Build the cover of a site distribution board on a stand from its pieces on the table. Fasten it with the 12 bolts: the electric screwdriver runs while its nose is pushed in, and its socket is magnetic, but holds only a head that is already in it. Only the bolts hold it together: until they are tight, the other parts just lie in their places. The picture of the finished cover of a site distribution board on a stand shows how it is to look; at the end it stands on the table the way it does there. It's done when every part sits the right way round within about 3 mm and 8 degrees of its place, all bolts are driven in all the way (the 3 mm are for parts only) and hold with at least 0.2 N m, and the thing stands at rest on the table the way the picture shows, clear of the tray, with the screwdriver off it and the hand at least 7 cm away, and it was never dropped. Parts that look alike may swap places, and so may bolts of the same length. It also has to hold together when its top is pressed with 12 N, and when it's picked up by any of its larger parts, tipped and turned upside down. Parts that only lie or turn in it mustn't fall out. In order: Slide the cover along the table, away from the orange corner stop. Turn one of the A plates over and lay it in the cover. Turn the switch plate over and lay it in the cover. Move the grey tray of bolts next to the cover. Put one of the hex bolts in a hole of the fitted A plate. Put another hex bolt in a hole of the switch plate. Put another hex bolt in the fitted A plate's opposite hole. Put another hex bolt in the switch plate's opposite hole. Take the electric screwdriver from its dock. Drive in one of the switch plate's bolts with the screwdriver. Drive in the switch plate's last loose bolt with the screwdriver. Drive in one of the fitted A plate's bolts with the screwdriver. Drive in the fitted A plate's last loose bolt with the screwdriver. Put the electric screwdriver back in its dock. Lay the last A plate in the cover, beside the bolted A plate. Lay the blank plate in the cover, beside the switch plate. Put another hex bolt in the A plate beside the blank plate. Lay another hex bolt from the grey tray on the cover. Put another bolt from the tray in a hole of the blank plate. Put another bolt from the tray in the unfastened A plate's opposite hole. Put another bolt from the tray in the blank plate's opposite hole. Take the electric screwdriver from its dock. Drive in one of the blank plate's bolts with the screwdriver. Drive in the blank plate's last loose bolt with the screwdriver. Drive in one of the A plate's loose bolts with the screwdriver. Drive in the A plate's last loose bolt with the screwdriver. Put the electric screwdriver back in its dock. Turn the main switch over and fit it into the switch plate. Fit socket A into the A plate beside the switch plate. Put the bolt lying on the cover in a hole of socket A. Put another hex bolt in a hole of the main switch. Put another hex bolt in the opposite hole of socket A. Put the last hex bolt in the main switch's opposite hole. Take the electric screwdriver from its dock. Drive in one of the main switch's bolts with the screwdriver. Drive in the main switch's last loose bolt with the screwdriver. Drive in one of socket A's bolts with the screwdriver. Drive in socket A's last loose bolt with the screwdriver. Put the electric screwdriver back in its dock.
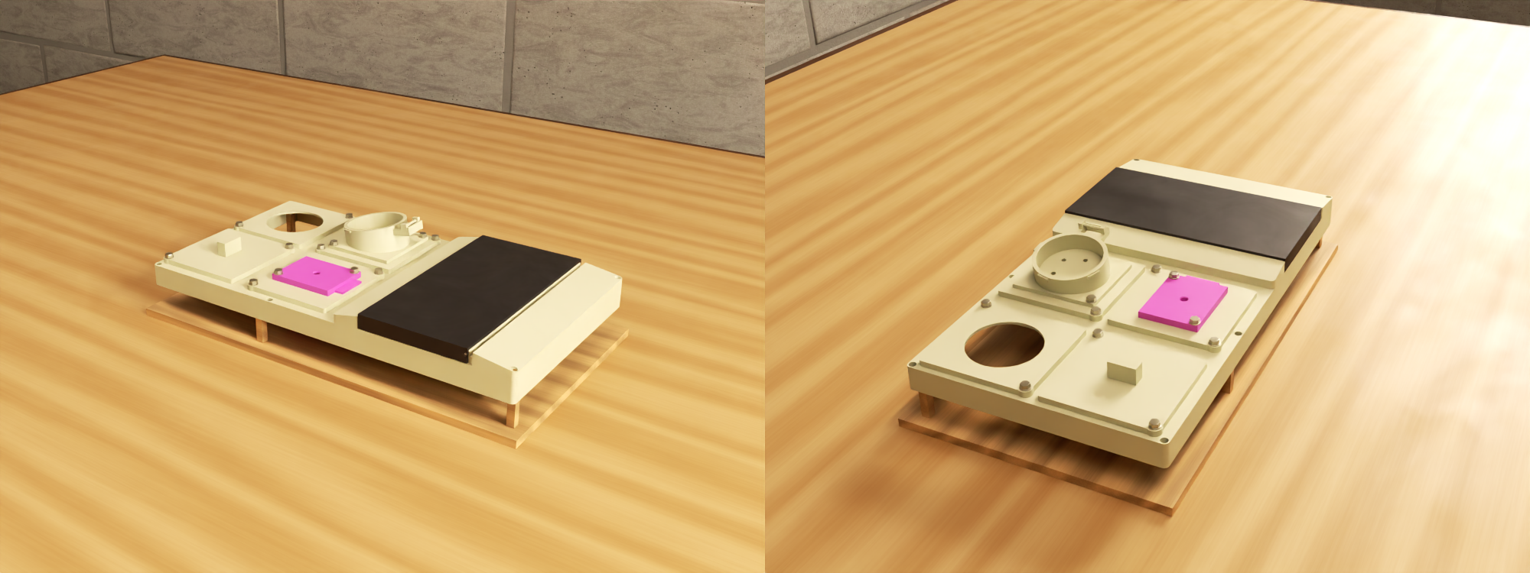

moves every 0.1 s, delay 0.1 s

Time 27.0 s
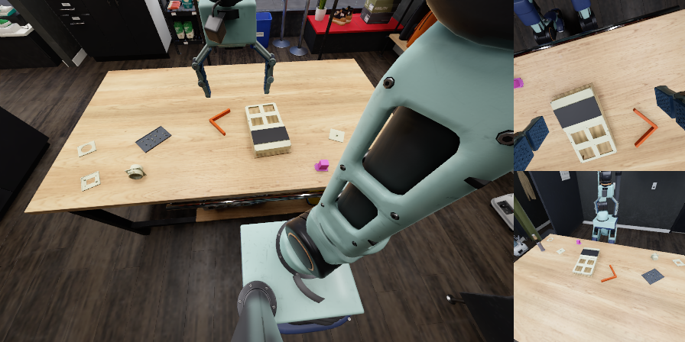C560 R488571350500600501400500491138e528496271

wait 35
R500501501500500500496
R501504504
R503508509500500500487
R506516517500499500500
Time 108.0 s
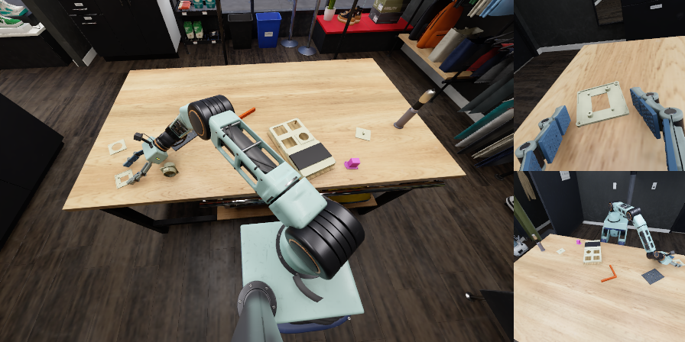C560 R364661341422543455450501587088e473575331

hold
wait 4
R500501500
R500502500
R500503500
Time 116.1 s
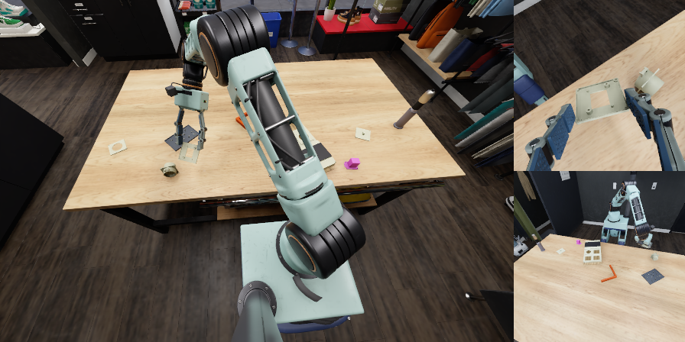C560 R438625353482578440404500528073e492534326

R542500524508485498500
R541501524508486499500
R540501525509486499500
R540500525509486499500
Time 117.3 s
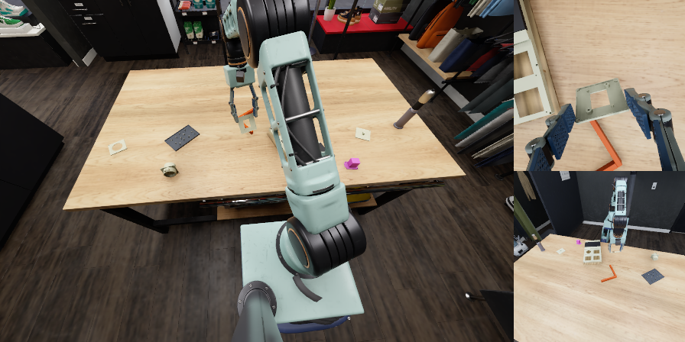C560 R490625392510597477410499457073e507529329

R527498537511478507500
R527499538512477509500
R523499533511476511500
R519499529511474512500
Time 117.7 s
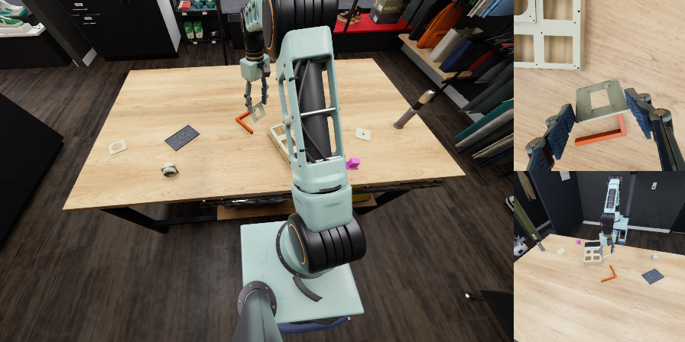C560 R501625406504600493426498432073e516527330

R514501522510473513500
R512504516509472515500e534501503
R511511506506472516500
R511518496505471517500
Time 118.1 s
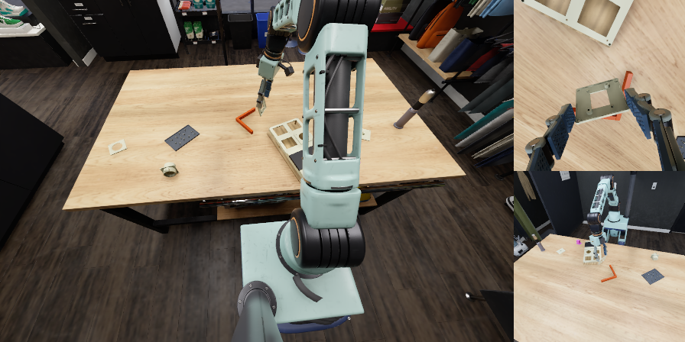C560 R508625416485599505460498409073e529526331

R511522486503472517500
R512524478501473517500
R514522471499475516500
R518519465498475515500
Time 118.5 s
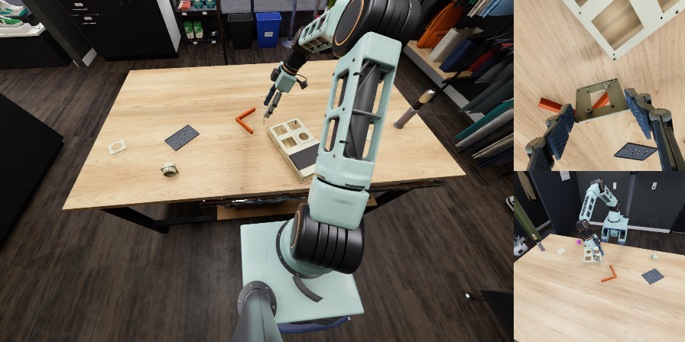C560 R513635409457590495506498400073e548531334

R518514465498478513500
R517511466497480512500
R512507475497485508500
R507505485498491504500
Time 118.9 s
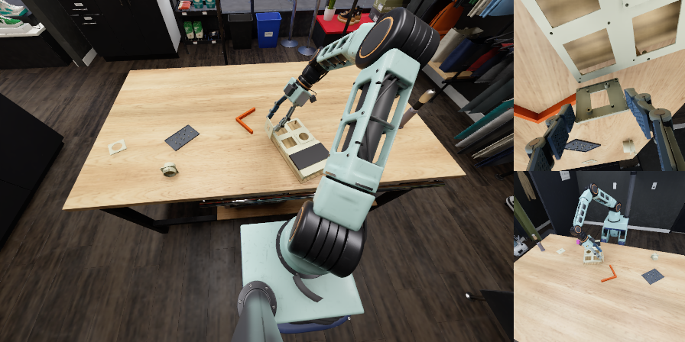C560 R521641394445580477537499407073e562539335

R502502493499496502500
hold
hold
hold
